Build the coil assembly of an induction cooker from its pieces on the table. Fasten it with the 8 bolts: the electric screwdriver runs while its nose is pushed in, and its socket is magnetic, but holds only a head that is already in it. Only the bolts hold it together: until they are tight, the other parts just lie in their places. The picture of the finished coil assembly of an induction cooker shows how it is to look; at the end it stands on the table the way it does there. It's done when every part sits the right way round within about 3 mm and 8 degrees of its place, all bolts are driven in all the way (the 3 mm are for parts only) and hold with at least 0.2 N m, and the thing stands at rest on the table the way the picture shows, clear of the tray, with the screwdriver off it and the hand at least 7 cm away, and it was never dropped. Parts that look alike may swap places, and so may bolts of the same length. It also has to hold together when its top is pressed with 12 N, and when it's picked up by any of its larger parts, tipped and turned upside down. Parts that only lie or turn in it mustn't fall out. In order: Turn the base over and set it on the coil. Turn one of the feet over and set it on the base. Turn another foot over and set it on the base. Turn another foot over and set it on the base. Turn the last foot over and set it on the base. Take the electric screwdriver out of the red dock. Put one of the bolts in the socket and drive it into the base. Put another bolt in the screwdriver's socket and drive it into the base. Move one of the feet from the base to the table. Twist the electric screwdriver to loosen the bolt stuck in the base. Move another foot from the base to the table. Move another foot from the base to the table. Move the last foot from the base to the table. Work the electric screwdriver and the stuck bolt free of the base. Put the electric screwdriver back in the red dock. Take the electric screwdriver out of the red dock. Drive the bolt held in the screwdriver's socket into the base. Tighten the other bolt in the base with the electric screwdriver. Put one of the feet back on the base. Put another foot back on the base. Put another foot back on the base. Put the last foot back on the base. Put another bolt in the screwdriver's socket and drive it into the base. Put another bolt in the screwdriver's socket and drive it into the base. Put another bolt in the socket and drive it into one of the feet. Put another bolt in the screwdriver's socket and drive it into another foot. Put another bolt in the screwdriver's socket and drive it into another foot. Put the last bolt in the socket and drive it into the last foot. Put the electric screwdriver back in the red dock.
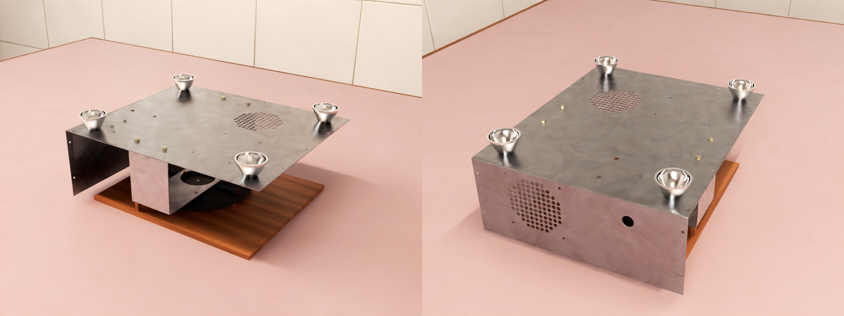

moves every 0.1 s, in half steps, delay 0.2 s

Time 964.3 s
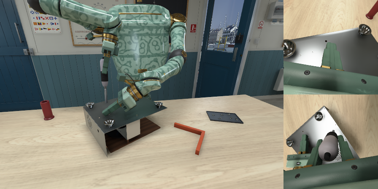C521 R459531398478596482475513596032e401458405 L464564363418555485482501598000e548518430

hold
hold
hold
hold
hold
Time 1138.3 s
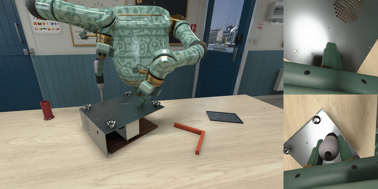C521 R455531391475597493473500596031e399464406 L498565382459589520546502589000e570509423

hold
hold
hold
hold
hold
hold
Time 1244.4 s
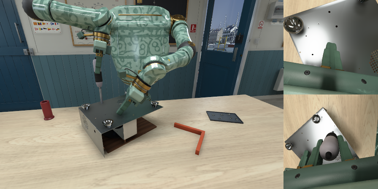C521 R452530395481597486472508596031e392464410 L478564364439579497493499600000e556509422

R501498502500500500500
R501498502500500500500
R501498502501500502500
hold
hold
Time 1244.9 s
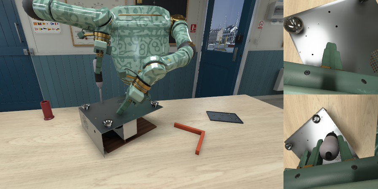C521 R452530395480597487472507596031e393463409 L478564364439579497493499600000e556509422

hold
hold
hold
hold
hold
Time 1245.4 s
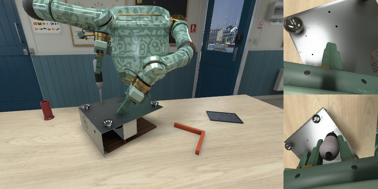C521 R452530395480597487472507596031e393463409 L478564364439579497493499600000e556509422

hold
hold
hold
R501498502
hold
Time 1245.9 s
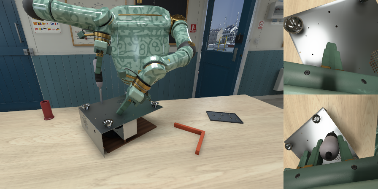C521 R452530395480597487472507596031e393463409 L478564364439579497493499600000e556509422

hold
hold
hold
hold
hold
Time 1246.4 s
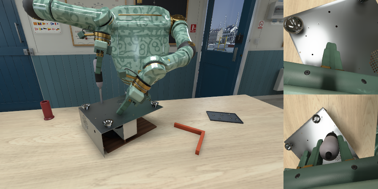C521 R452530395479597487472507596031e393463409 L478564364439579497493499600000e556509422

hold
hold
hold
hold
hold
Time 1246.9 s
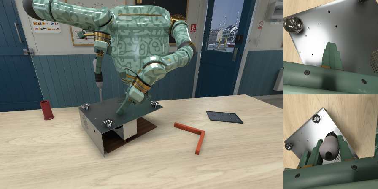C521 R452530395479597488472506596031e393463409 L478564364439579497493499600000e556509422

hold
hold
hold
hold
hold
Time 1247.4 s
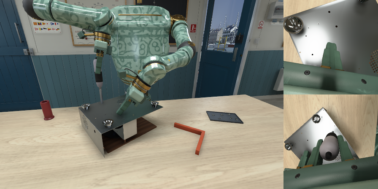C521 R452530395479597487472506596031e393463409 L478564364439579497493499600000e556509422

hold
hold
hold
hold
hold
